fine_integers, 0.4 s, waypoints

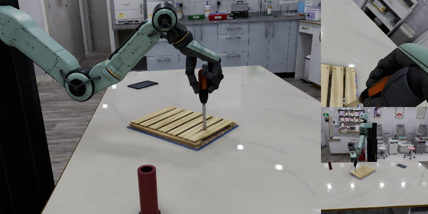R 501 534 171, 0 1 -100, 27 96 1, 19, tips 19 36 148, 31 73 150, 8 76 150, -14 51 67. Base. Camera 1287 -96 445, -82 48 -32, 52 85 -5
50075,53440,17120,4270,31121,119,1932,1907,3635,14834,3064,7315,14953,795,7641,14954,-1413,5140,6738,0,0,0

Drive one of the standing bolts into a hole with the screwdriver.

49579,52495,17188,4262,31125,101,467,2248,7361,13328,2748,5416,14173,710,5502,13962,-1416,5148,6740,20,-1,4
